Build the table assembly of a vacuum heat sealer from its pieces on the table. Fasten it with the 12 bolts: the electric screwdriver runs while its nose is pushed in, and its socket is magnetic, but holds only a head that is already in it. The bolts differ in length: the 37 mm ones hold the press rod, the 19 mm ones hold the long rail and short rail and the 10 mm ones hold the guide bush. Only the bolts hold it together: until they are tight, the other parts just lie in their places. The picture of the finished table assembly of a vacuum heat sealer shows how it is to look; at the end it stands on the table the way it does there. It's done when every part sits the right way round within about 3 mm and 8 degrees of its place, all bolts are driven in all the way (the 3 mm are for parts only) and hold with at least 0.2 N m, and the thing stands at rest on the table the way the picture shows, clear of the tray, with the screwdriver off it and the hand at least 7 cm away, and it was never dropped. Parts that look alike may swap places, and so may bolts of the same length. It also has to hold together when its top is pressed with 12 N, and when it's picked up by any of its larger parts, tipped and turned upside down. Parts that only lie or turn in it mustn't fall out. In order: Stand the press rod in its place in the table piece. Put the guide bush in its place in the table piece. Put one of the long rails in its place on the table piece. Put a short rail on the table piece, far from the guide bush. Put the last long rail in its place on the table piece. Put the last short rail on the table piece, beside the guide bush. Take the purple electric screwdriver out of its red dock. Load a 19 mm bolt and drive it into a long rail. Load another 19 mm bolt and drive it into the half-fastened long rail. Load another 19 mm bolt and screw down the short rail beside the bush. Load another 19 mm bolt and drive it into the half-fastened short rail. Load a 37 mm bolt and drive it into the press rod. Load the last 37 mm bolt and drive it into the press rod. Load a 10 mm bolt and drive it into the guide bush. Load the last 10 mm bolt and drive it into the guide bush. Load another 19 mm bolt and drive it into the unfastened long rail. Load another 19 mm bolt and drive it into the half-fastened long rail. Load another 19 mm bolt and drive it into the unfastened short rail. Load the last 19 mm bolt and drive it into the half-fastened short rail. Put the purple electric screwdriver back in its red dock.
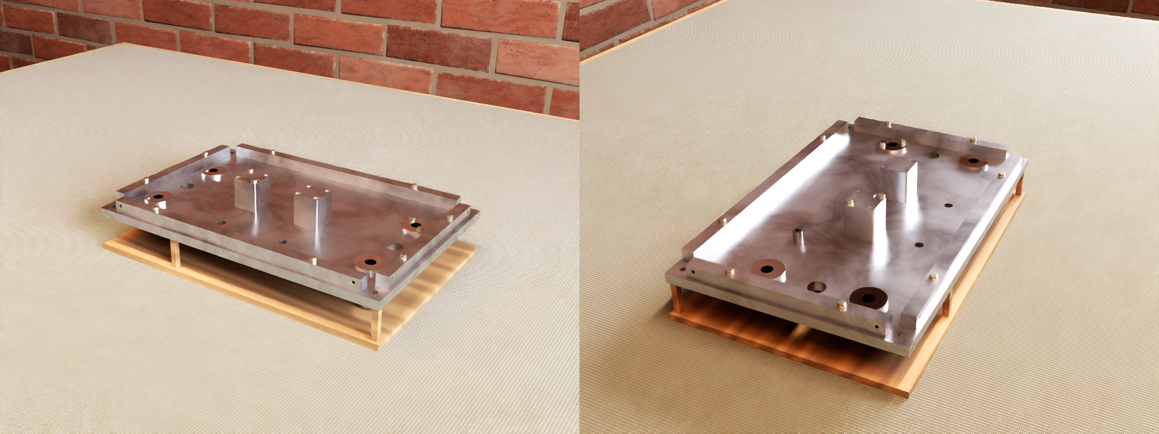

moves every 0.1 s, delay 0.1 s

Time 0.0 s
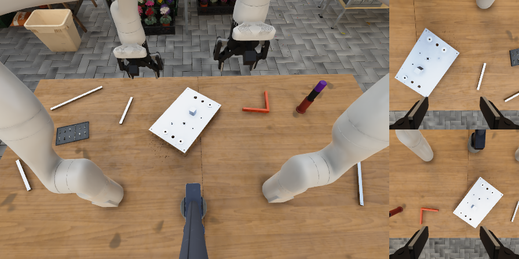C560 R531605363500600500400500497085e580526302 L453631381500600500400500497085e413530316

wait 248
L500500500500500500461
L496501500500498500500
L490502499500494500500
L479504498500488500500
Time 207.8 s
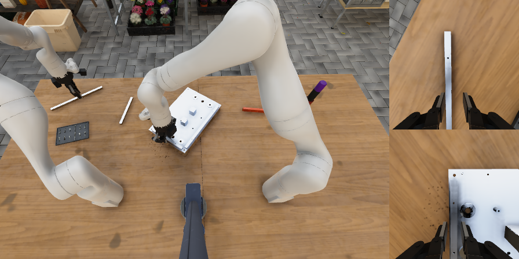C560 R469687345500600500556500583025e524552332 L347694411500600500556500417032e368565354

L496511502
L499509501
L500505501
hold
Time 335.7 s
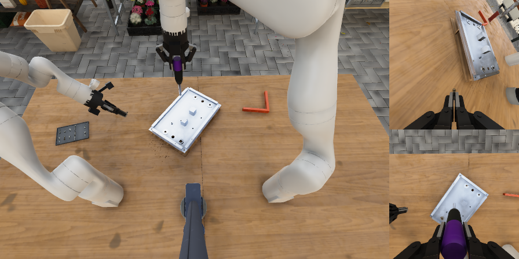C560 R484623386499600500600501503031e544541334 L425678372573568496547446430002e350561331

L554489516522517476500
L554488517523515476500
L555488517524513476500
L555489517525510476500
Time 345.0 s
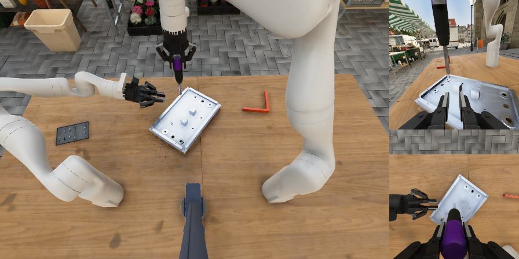C560 R483626390500600500600500503031e542545339 L457668384597525496492514401018e327609340

R497524536 L448511489518507519500
R498525532 L446512490518508520500
R498523524 L445512491517509521500
R499520515 L446511490516511520500
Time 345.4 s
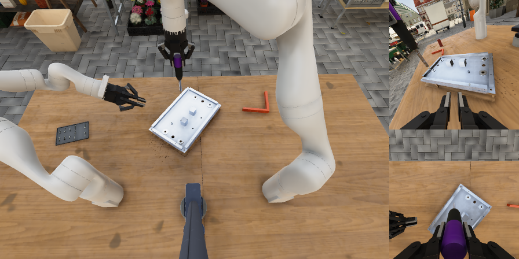C560 R482636403500600499600500503031e537553349 L435673380586552497476535409013e328588326

R499516507 L447511490516512520500
R499510502 L447511490515513521500
R500504500 L446510490514514521500
R500501499 L444510490513514521500
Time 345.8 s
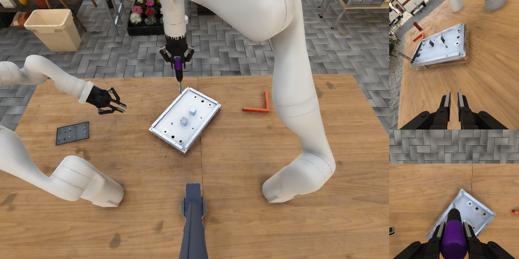C560 R482642406500600500600500503031e536555350 L412677376567574499451543424013e332574315

L444510490512515521500
L445511491511516521500
L446512491510516521500
L447512490509517521500
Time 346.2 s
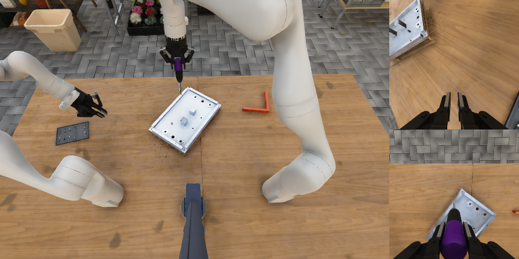C560 R482643406500600500600500503031e537555350 L389682372543590501425536445013e336565307

L450512491507516520500
L457514492505514518500
L467516494503511514500
L479518496502507509500
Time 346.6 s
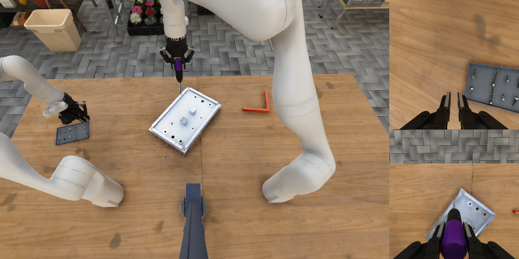C560 R482643406500600500600500503031e537555350 L369688367519598503408518466013e340560306

L489517499501504505500
L497513500
L499507501
hold
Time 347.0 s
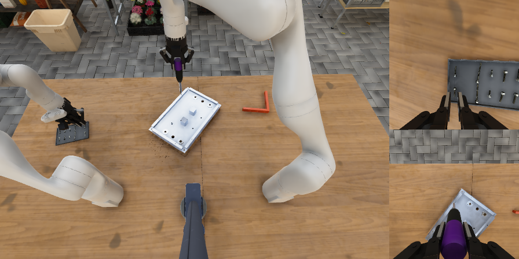C560 R482643406500600500600500503031e537555350 L365694367513599504405513471013e339561308

hold
L501500500
hold
hold
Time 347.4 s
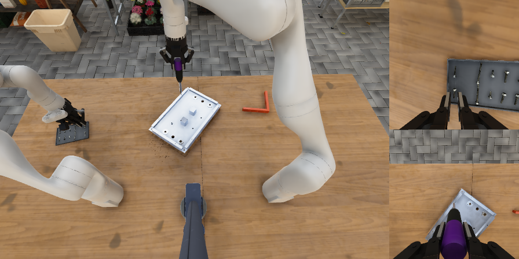C560 R482643406500600500600500503031e537555350 L365694367513599504405513471013e340561309

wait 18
R501500501
R501501502
R501502502
R501503501
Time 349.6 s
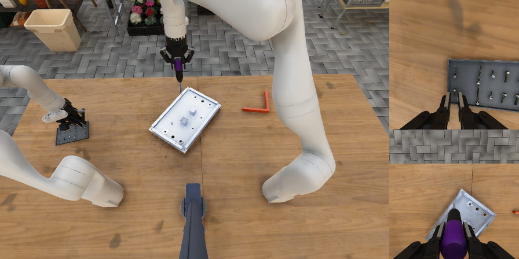C560 R482643407500600500600500503031e537555350 L365694367513599504405513471013e340561309

R500502500
R500502500
R500503500
R501504500
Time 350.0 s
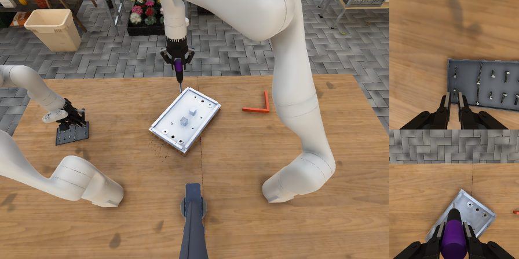C560 R482644407499600500600501503031e537555350 L365694367513599504405513471013e340561309

R501504500
R500502500
R500502500
R500502500
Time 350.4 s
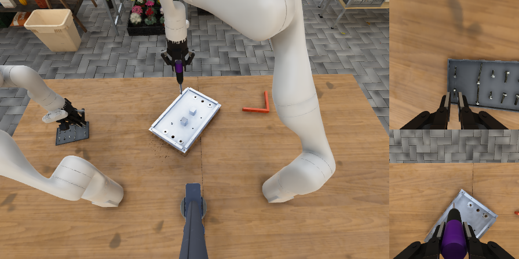C560 R482646407499600500600501503031e537555351 L365694367513599504405513471013e340561309

R500502500
R500499500
hold
hold
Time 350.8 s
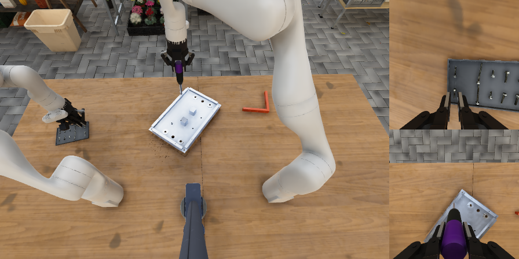C560 R482646407499600500600501503031e537555351 L365694367513599504405513471013e340561309

hold
hold
hold
hold
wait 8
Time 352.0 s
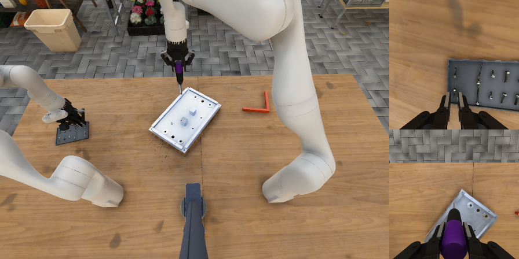C560 R482646407499600500600501503031e537555351 L365694367513599504405513471013e340561309

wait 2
R500502500
R500505500
R500507500
R500508500
